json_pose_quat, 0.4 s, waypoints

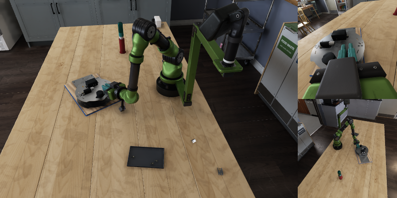R 364 38 73, 59 -76 -26, -79 -61 0, 11. Camera 250 957 765, -9 -75 -65, -99 13 0
{"arm": {"position": [0.364, 0.038, 0.073], "rotation": [0.269, 0.712, -0.347, 0.547], "gripper": 0.011}}

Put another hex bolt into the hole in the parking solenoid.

{"arm": {"position": [0.364, 0.038, 0.079], "gripper": 0.000}}
